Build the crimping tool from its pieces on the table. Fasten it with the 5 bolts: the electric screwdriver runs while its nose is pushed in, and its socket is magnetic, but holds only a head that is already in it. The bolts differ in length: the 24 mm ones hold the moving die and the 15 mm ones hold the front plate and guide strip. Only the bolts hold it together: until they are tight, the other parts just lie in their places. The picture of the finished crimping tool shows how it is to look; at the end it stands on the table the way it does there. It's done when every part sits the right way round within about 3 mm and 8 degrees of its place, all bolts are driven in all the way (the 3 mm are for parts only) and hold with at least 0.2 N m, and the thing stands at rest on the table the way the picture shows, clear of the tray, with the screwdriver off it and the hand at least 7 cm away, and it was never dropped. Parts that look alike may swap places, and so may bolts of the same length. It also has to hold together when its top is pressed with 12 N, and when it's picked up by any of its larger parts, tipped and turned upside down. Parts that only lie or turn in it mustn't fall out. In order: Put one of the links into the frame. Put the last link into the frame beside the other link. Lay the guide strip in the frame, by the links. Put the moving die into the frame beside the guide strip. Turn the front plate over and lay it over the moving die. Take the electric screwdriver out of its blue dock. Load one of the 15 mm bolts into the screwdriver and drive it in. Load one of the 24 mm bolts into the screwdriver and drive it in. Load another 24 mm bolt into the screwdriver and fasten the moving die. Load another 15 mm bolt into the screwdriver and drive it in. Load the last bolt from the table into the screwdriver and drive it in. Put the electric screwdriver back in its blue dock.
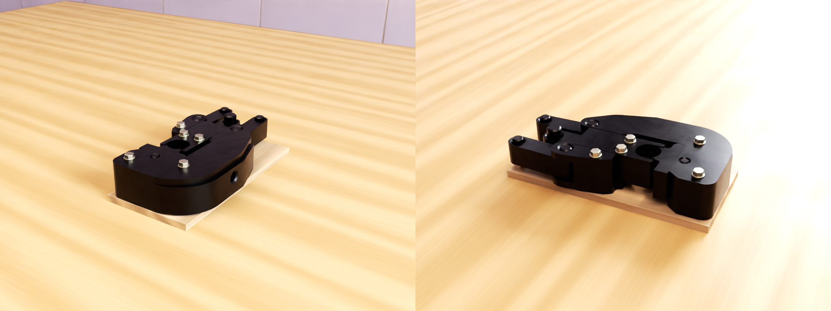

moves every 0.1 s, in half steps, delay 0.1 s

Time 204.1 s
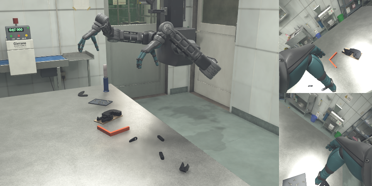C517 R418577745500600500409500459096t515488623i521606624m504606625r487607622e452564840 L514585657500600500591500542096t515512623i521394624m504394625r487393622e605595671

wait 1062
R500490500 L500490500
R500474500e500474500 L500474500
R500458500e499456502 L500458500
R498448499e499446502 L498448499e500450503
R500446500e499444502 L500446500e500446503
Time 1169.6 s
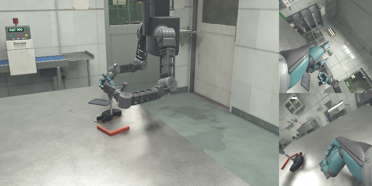C517 R443649760530547417405507470003t518533606i518560608m506543574r490541566e504630882 L461614683511479597599508491000t567406579i521463575m505466568r489468564e545627695

hold
hold
hold
hold
hold
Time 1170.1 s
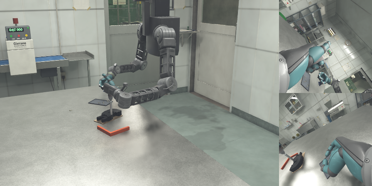C517 R443649760530547417405507470003t518533606i518560608m506543574r490541566e504630882 L461614683511479597599508490000t567406579i521463574m505466568r489468564e545627695

hold
hold
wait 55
L500502500
L498492499
L500476497
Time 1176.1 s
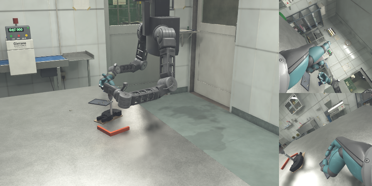C517 R443649760530547417405507470003t518533606i518560608m506543574r490541566e504630882 L461614683511479597599508490000t567406579i521463574m505466568r489468564e545626695

L503458497
L503448497r500498496
L501454498
L499470502
hold
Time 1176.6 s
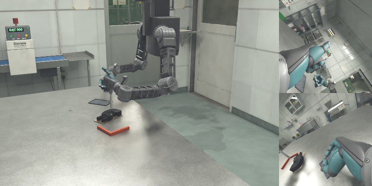C517 R443649760530547417405507470003t518533606i518560608m506543574r490541566e504630882 L461603683511478597599507490000t567406579i521463574m505466568r489468563e546626694

L500498500
hold
hold
L500500500498500499500
hold
hold
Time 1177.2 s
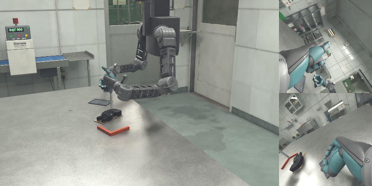C517 R443649760530547417405507470003t518533606i518560608m506543574r490541566e504630882 L461603683511478597599506490000t567406579i521463574m505466568r489468563e546626694

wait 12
R500498500 L500496500
R500488500e496486502 L500486500e500488500
R500470500e496468502 L500470500e500470500
R498456499e497454500 L500456500e500454500
R498452499e500448500 L500450500e500448500
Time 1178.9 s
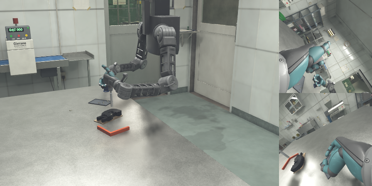C517 R444645760530547417405507470003t518533606i518560608m506543574r490541566e504627883 L461599683511478597599506490000t567406579i521463574m505466568r489468563e546623694

R500454500e500450500 L500452500e500450500
R500464500e501458498 L500464500e500458500
R500480500 L500480500
hold
hold
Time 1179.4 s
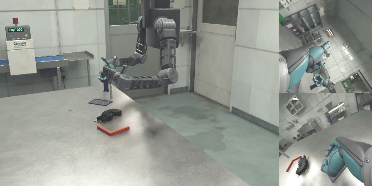C517 R443635760530547417405507470003t518533606i518560608m506543574r490541566e503616883 L461589683511478597599506490000t567406579i521463574m505466568r489468563e546612694

hold
hold
hold
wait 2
B505501507
B515503521
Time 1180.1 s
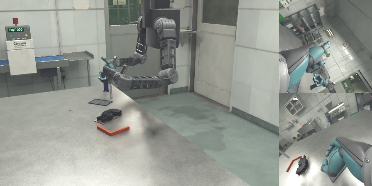C517 R443635760530547417405507470003t518533606i518560608m506543574r490541566e504616882 L461589683511478597599506491000t567406579i521463574m505466568r489468563e546612694

B528505539
B539505553
B545504561
B545503561
B539501553
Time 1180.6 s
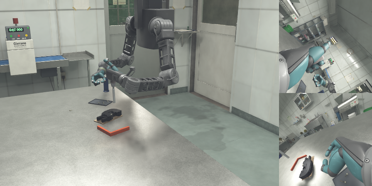C517 R434635736544547423412507454003t518533606i518560608m506543574r490541566e476617869 L465589663493478597599506508000t567406579i521463574m505466568r489468563e547612690

B529499540
R503502503501500498500 B515499522
hold
hold
hold
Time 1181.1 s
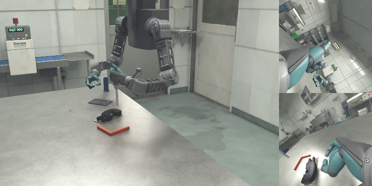C517 R430635722552547428417508445003t518533606i518560608m506543574r490541566e454617857 L469589653484478596598506518000t567406579i521463574m505466568r489468563e548612687

hold
hold
R500500500
hold
hold
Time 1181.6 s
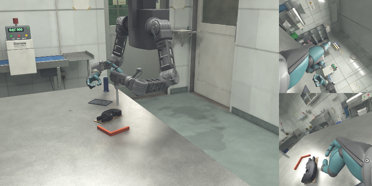C517 R431635723551547428417508445003t518533606i518560608m506543574r490541566e455617857 L469589654484478596598506518000t567406579i521463574m505466568r489468563e548612688

hold
hold
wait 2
Re483494504
Re458484511
Re444476515
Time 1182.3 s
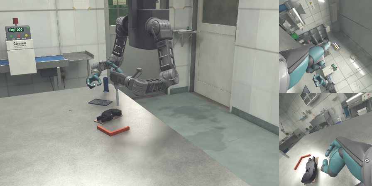C517 R431635723552547428417508445003t518533606i518560608m506543574r490541566e454616857 L469589654484478596598506518000t567406579i521463574m505466568r489468563e548612687

Re443474514
Re444472509
Re457478507
hold
hold
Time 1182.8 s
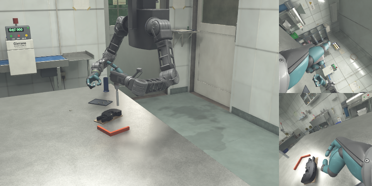C517 R430635723551547428417507445003t518533606i518560608m506543574r490541566e440610861 L469589654484478596598506518000t567406579i521463574m505466568r489468563e548612687

hold
hold
hold
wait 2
R500504500 L500504500
R500518500e500516500 L500518500e500518500
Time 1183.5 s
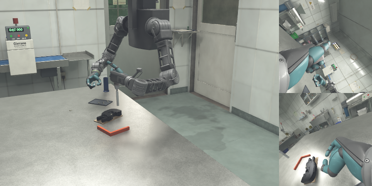C517 R431635723551547428417507445003t518533606i518560608m506543574r490541566e439609861 L469589654484478596598506518000t567406579i521463574m505466568r489468563e548613687

R500534500e498536499 L500534500e500536500
R500546500e498548499 L500544500e500550500
R500546500e500550500 L500544500e501550498
R500542500e500546500 L500542500e501546498
R500530500e497534500 L500530500e501534498
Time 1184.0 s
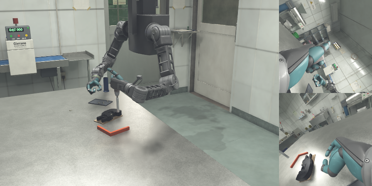C517 R431646723551547428417507445003t518533606i518560608m506543574r490541566e439618861 L469599654484478596598506518000t567406579i521463574m505466568r489468563e547622688

hold
R498502499
hold
R501502498
hold
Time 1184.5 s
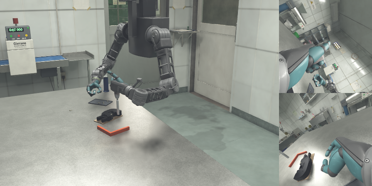C517 R430648723551547428417507445003t518533606i518560608m506543574r490541566e439623861 L469602654484478596598506518000t567406579i521463574m505466568r489468563e548626688

hold
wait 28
R498502496502498501500 L499500502
R491506486503494505500 L495502509497500497500
R484512476508488509500t500501500i500499500 L489504519495502496500
R478518462511480512500t500503499i500497499m500500498r500500498 L484506531494504495500
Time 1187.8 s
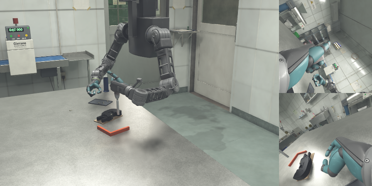C517 R430649722552549430418507444003t518533606i518560608m506543574r490541566e437622859 L469602655484478596598506518000t567406579i521463574m505466568r489468563e548626688

R473522452512476516500t500504498i500496498m500500497r500500497 L479506540490504494500
R471522451514474520500t500504498i500496498m500500497r500500497 L475508547488504492500
R476522455515472519500t500499501i500501501m500500502r500500502 L472510553489504491500
R479522463514472517500m500500502 L474512557489504491500
R482518469513472519500m500500502 L474512557487504491500
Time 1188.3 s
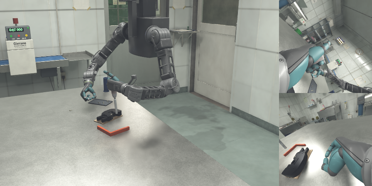C517 R424656711557564449432503427000t518537605i519557606m506543572r490541563e418613843 L463605666486487598599500514000t567406579i521463574m505466568r489468563e549628691

R491516474511470518500m500501501 L477512557487504491500
R497514476510468516500 L480512557488506492500
R500510482510468516500 L478510558487506494500
R500506484510470516500 L477508560487506494500
R501504487507468517500 L483506559487506494500
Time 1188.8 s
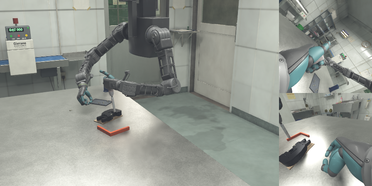C517 R421661705557578473455502411002t518535606i518559608m506544574r490541566e409604828 L457609682491498600599495509000t567406579i521463574m505466568r489468563e551629695

R502504491507468517500 L488506559486506495500
R504502493507468514500 L490508560486506495500
R504500495507466514500 L490510563486506498500
R503498497504466514500 L489512565486506498500m500498495
R503500500505466512500e498482466 L490512563486506498500
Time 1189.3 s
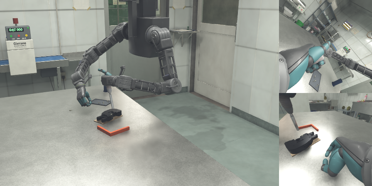C517 R421662703550586495484504401002t518535606i518559608m506544574r490541566e408601817 L453612699497511599600491504000t567406579i521463574m505466568r489468563e553630698

R504500501505466512500 L493512560486506498500
R504498501504466511500 L495514557486508501500
R505500504504466511500 L498514557486508501500
R506500508504466511500 L498514560486506501500
R505498510502466510500 L497516561487506502500
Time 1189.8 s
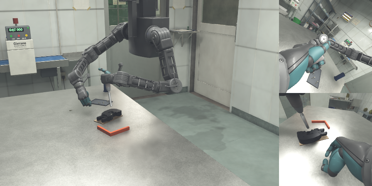C517 R422662705539591513516508402002t518535606i518559608m506544574r490541566e409597808 L452616716504523597600491498000t567406579i521463574m505466568r489468563e554630701

R504498511501466508500 L497516561487508502500
R505500512501464508500 L498518560486508504500
R508500512502464507500 L500518558486506504500
R508498512502464507500 L501518559488506505500e503506521
R507496514502464507500 L503520561486508507500
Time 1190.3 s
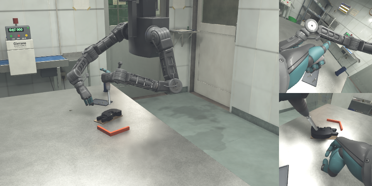C517 R423662708525593525546511412002t518535606i518559608m506544574r490541566e410595802 L452622733510534594599493492000t567406579i521463574m505466568r489468563e555631705

R504498517500464506500 L500520561486508507500
R505500518500464503500e502488483 L500520561486506507500
R507502519500466503500 L504522562488506508500
R507500519500466503500 L507522562488508508500
R508500521500464503500 L507518562488508508500
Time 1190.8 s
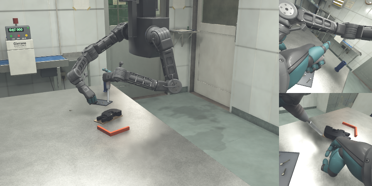C517 R424661713511594531572514432002t518535606i518559608m506544574r490541566e410593798 L453628749514545588599498486000t567406579i521463574m505467568r489468563e556632710

R508500521502464501500 L506512561488508511500
R507500522500464500500 L507510562489508512500e506502527
R509500524498464499500 L509510563488506514500
R512500526500464497500 L509510563488506514500
R513500525500464497500 L510510562488506514500m501498495
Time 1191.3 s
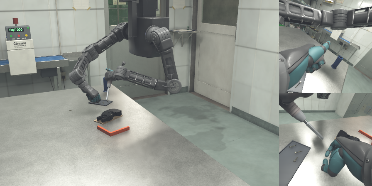C517 R426661719499595533591514461002t518535606i518559608m506544574r490541566e411592795 L455633767515555582597506478000t567406579i521463574m505467568r489468563e558633716

R511500523500464497500 L510508562488508514500
R512500526501464496500 L513506562490508515500
R518502529500464494500e500496497 L513504562490506518500
R523504531499464492500 L514500560490506518500
R529508533499464492500 L512496559490506518500
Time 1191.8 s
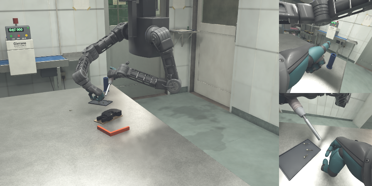C517 R430662726492595531599510494002t518535606i518559608m506544574r490541566e412592795 L458635783512564576594517470000t567406579i521463574m505467567r489468563e560633721

R532514536499466492500 L509494556491506516500
R532514536499468492500 L508494549492504515500
R528514535502470491500 L505494539494504513500e498504506
R521510524501478493500 L505496528495502509500e492504491
R512504513500486494500 L503498518496502505500
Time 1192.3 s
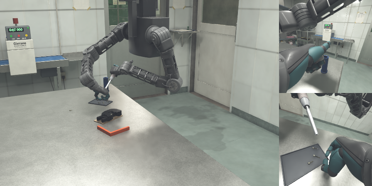C517 R438665736490596527597502526002t518535606i518559608m506544574r490541566e412595797 L460634798506570571589528464000t567406579i521463574m505467567r489468563e560633725

R505500507 Lm500498495
L500498503499500502500
hold
hold
L498500499
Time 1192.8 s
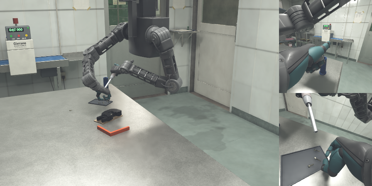C517 R440665738491596527595500532002t518535606i518559608m506544574r490541566e412595797 L461634800505571570588530463000t567406579i521463574m505467567r489468563e559633725

hold
L498500499499500502500
hold
hold
L500498500
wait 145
R499502504
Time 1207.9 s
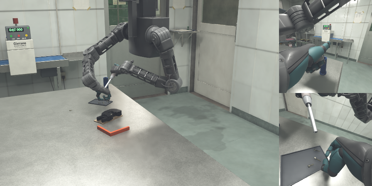C517 R440665738491596527595500531002t518535606i518559608m506544574r490541566e412595797 L461634800505571570588530463000t567406579i521463574m505467567r489468563e559633724

R497506516
R493514526
R492524530
R492532525
R497528513
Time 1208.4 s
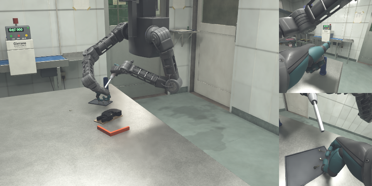C517 R438670744491596527595500531002t518535606i518559608m506544574r490541566e411598802 L461634800505571570588530463000t567406579i521463574m505467567r489468563e559633724

R497520503
R498510499e500498494
R500504500
R500500500
hold
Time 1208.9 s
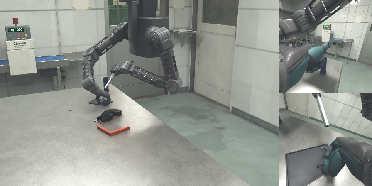C517 R438673744491596527595500532002t518535606i518559608m506544574r490541566e411598802 L461634800505571570588530463000t567406579i521463574m505467567r489468563e559633724

hold
hold
hold
R500502500
R500504500
R500504500
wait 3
Rt500503499i500497499m500500499r500500499
Rt500505498i500495498m500500497r500500497
Ri501495498
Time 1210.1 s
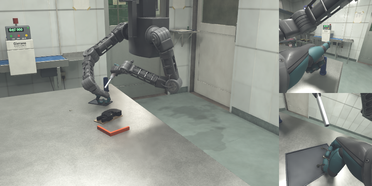C517 R438674744491596527595500531001t518535606i518559608m506544574r490541566e412598802 L461634800505571570588530463000t567406579i521463574m505467567r489468563e559633724

R500500500t500504499m500500497r500500497
Ri500498499m500500497r500500497
R500500500t500501500i500499500m500500497
R500502500t500501500i500498500m500500497r500500497
Rt500502499i500497499m500500497
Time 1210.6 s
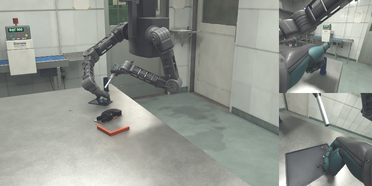C517 R438674744491596527595500531000t518540605i519555606m506544569r490541561e412598802 L461634800505571570588530463000t567406579i521463574m505467567r489468563e559633724

Rt500501500i500498500m500500497r500501498
Rt500502500
Rm500501500
Rm500500501
Rr500500501
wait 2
Ri500498499
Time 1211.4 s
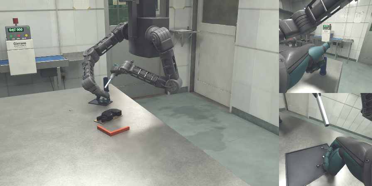C517 R438674744491596527595500531000t518540605i519554607m506544566r490542559e412598802 L461634800505571570588530463000t567406579i521463574m505467567r489468563e559633724

hold
hold
Re550574525
hold
Rt500502499i500497499
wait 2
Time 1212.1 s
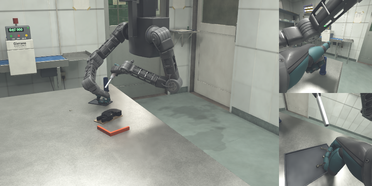C517 R438674744492596527595500531000t518540605i519554607m506544566r490542559e418607805 L461634800505571570588530463000t567406579i521463574m505467567r489468563e559633724

hold
R502502501
hold
hold
hold
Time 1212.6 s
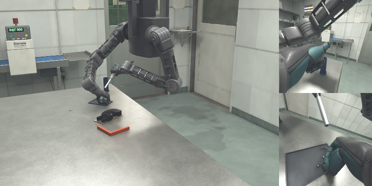C517 R438674744491596527595500531000t518540605i519554607m506544566r490542559e418607805 L461634800505571570588530463000t567406579i521463574m505467567r489468563e559633724

hold
hold
hold
Re513514503
hold
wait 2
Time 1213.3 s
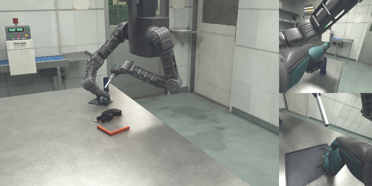C517 R438674744491596527595500531000t518540605i519554607m506544566r490542559e419609805 L461634800505571570588530463000t567406579i521463574m505467567r489468563e559633724

hold
hold
hold
hold
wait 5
Re510512504
